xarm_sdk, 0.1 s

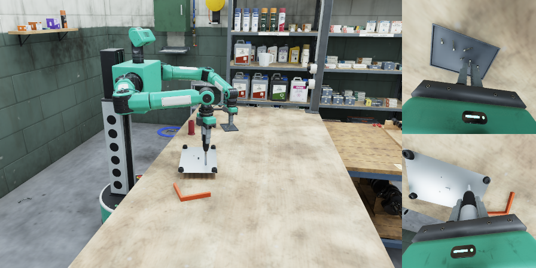R 594 -548 177, -1 0 -100, 62 -79 -1, 31. L 631 176 25, 0 0 -100, -50 87 0, 9. Base. Camera 853 -1918 720, -19 92 -35, 98 20 0
right.set_servo_cartesian([593.9, -547.6, 176.6, -179.5, 0.3, 38.0])
right.set_gripper_position(240)
left.set_servo_cartesian([630.5, 176.0, 25.1, -179.9, -0.4, -149.9])
left.set_gripper_position(72)
base.move(0.0, 0.0, 0.0)

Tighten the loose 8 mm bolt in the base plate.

right.set_servo_cartesian([597.4, -543.3, 175.2, -180.1, 0.4, 38.0])
right.set_gripper_position(162)
left.set_servo_cartesian([630.8, 175.9, 25.0, -179.9, -0.4, -149.9])
left.set_gripper_position(75)
base.move(0.0, 0.1, 0.0)
